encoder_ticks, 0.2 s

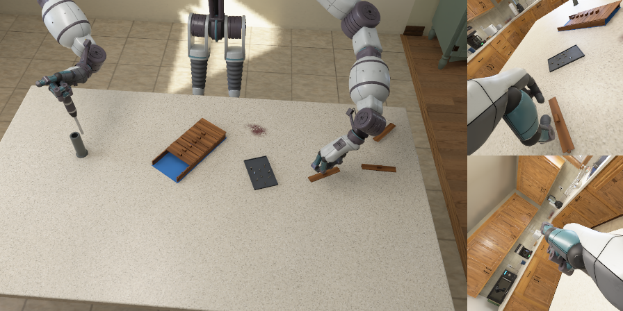R joints 88 74 -115 115 -36 -65 -146, 698 -428 353, 92 40 0, 40 -92 0, 0, tips 71 123 96, 33 57 70, 7 45 70. L joints 47 56 -48 66 104 -58 -71, 680 495 56, 1 -2 -100, -53 85 -2, 17, tips 24 -32 134, 26 -85 135, 9 -54 93. Torso joints 560. Base. Camera 1721 210 1376, -63 -4 -77, -8 100 1
3050,2889,736,3358,1640,1308,384,0,71,123,96,33,57,70,7,45,70,2579,2684,1507,2797,3231,1385,1243,17,24,-32,134,26,-85,135,9,-54,93,560,0,0,2048

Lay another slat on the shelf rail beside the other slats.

3052,2892,736,3361,1643,1311,379,0,71,123,96,33,59,69,8,48,68,2580,2666,1508,2762,3226,1376,1210,17,24,-32,134,26,-85,135,9,-54,93,560,0,0,2048
